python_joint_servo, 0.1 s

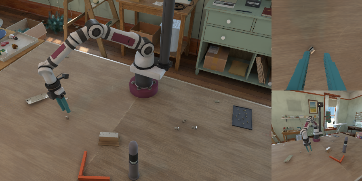R joints 37 52 74 -10 73 -54, 393 -251 831, -2 21 -98, 15 97 20, 29. Camera 989 457 1718, -66 -34 -67, -45 89 -1
arm.servo_j([0.649, 0.911, 1.293, -0.177, 1.282, -0.949])
arm.gripper.move(0.029)

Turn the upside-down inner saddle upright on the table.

arm.servo_j([0.712, 0.874, 1.389, 0.000, 1.173, -1.348])
